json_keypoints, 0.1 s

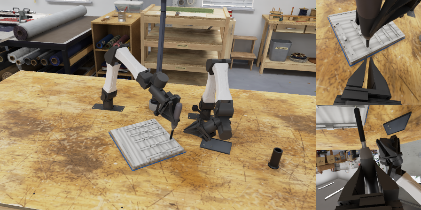R 363 149 147, 49 74 -46, -83 55 0, 31. L 345 201 89, 1 -77 -64, -100 0 -1, 9. Camera 1373 222 798, -86 -14 -49, -17 99 2
{"right": {"points": [303.6, 60.6, 202.1, 383.9, 135.1, 146.9, 341.5, 163.4, 146.8]}, "left": {"points": [344.5, 293.4, 165.5, 330.9, 201.1, 88.7, 359.7, 201.2, 88.9]}}

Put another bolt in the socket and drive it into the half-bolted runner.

{"right": {"points": [303.7, 61.7, 199.5, 382.1, 137.4, 144.2, 343.4, 163.2, 144.2]}, "left": {"points": [344.4, 293.3, 165.7, 331.0, 201.0, 88.9, 359.7, 201.1, 89.1]}}
